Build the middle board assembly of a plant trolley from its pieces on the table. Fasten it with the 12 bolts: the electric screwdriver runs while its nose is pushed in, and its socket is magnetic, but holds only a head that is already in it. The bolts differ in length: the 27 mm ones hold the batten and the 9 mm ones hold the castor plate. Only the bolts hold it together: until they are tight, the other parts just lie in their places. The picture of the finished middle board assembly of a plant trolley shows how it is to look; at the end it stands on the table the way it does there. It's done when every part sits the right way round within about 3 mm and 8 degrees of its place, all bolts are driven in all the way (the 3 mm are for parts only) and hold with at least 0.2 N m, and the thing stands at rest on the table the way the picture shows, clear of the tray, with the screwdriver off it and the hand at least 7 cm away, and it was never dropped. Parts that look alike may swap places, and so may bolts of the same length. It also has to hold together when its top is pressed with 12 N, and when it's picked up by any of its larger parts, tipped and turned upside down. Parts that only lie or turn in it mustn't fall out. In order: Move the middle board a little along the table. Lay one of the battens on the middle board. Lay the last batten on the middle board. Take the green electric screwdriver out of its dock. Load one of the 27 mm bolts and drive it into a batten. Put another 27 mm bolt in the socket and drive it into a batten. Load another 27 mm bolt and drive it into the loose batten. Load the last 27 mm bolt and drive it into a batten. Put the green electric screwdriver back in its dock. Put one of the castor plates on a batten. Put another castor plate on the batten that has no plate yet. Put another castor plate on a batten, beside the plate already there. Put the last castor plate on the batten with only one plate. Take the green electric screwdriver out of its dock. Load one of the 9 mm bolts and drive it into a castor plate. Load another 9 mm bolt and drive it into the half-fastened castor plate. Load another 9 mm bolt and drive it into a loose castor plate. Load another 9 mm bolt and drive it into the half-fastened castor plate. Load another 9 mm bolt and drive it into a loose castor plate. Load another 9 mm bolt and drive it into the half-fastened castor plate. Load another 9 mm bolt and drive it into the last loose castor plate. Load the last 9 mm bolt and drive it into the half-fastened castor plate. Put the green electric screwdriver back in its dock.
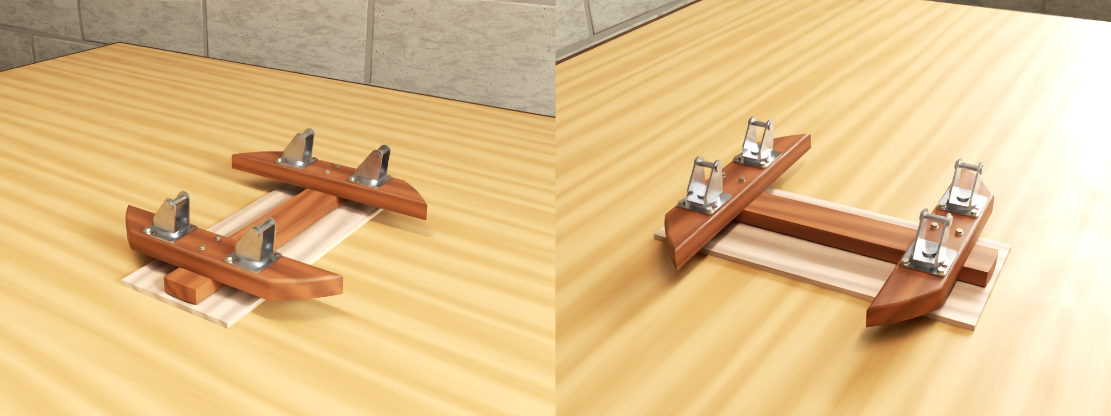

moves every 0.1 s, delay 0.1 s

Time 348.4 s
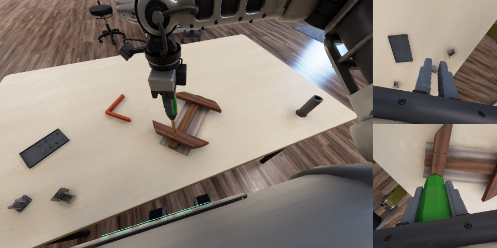C555 R490571315500600499506501600033e562512322 L406539297500600500559500419012e377517240 E485555

R500501499
R500501499
R500501500
R500501500
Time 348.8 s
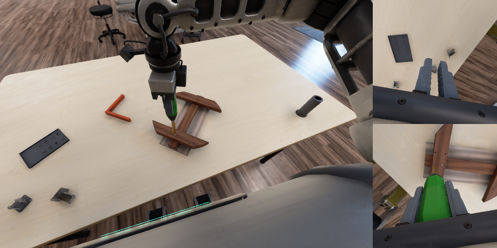C555 R490572315500600499506501600033e562512322 L406539297500600500559500419012e377517240 E485555

hold
R500499500
R500499501
R500499500
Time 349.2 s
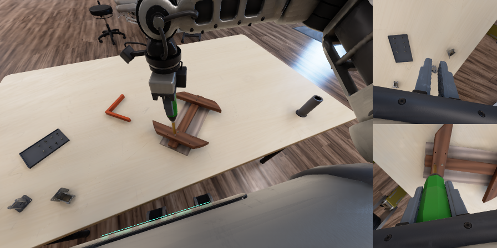C555 R490572315500600499506501600033e562512322 L406539297500600500559500419012e377517240 E485555

R500499499
R501498499
Re501496500
R501499500
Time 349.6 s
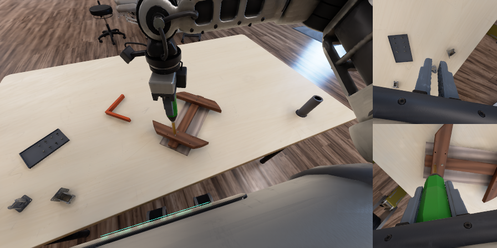C555 R490572315500600499506501600033e562512322 L406539297500600500559500419012e376516240 E485555

R500500501 L500500499
R500501501
R499501500
hold
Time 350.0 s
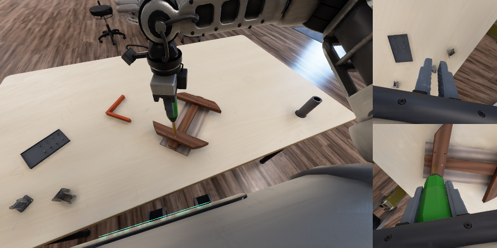C555 R490574315500600499506501600033e562513322 L406540297500600500559500419012e376517239 E485555

hold
hold
hold
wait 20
R500501499
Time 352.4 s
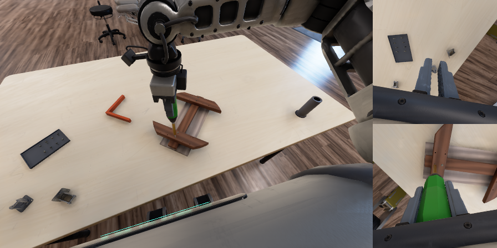C555 R490574315500600499506501600033e562513322 L406540297500600500559500419012e376517239 E485555

R500504499
R500508500
R501511500
R501512500
